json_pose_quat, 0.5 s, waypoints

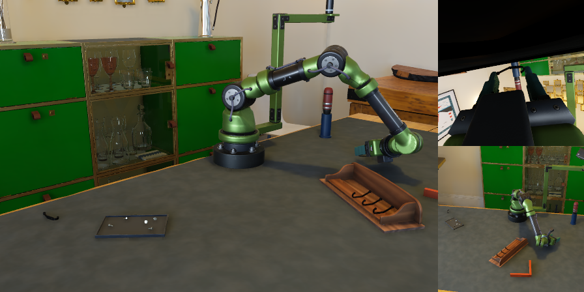R 284 310 32, -80 47 -38, -51 -86 0, 53. Camera 920 -933 443, -71 65 -29, 68 74 0
{"arm": {"position": [0.284, 0.310, 0.032], "rotation": [0.146, -0.801, 0.219, 0.537], "gripper": 0.053}}

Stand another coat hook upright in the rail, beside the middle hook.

{"arm": {"position": [0.283, 0.309, 0.025], "rotation": [0.156, -0.792, 0.227, 0.544], "gripper": 0.048}}
